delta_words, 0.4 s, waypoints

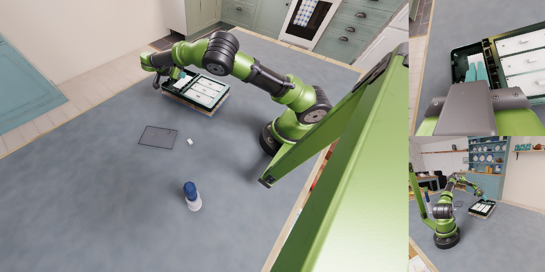R -110 442 655, 41 66 63, 81 6 -59, 6. Camera 533, 0 84 55, 100 0 0

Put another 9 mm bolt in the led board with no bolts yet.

R right 16 up 3 near 23 tipnear 5 cw 18 tipleft 21 close 6
